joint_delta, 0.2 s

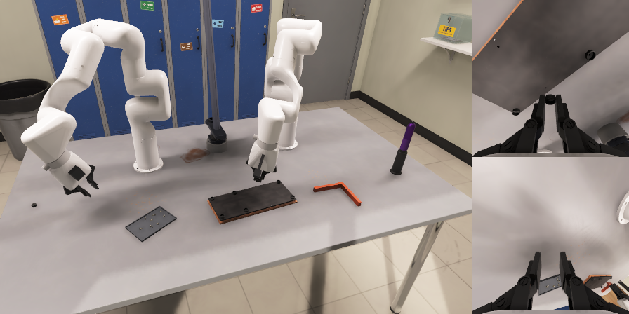R joints -10 0 -41 140 10 61 -93, 281 -551 91, -12 38 -92, -56 74 38, 28. L joints 42 6 -5 135 13 45 -8, 375 63 85, -16 -7 -99, -56 -81 15, 16. Camera 1318 -363 816, -80 28 -54, 32 95 2

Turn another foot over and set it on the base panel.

R480520484493442430499500 L520537502467425539581494
